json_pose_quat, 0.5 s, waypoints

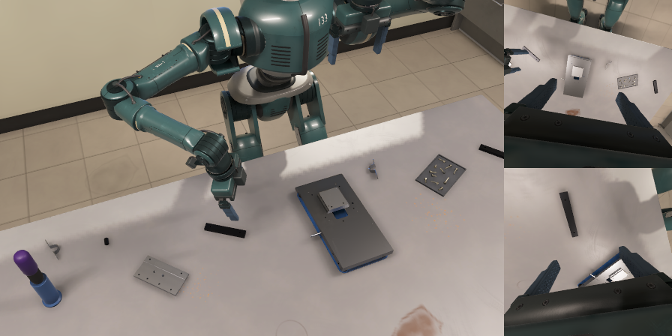R 423 -302 157, -2 28 -96, -86 49 16, 110. L 350 26 466, 0 0 -100, 0 100 0, 110. Base. Camera 1117 -523 1091, -62 23 -75, 36 93 0
{"right": {"position": [0.423, -0.302, 0.157], "rotation": [0.063, -0.488, 0.861, 0.128], "gripper": 0.110}, "left": {"position": [0.350, 0.026, 0.466], "rotation": [0.002, -0.002, -1.000, 0.000], "gripper": 0.110}, "base": [0.000, 0.000, 0.000]}

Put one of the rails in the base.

{"right": {"position": [0.438, -0.305, 0.124], "rotation": [0.003, -0.472, 0.882, 0.011]}, "left": {"position": [0.350, 0.026, 0.465]}}
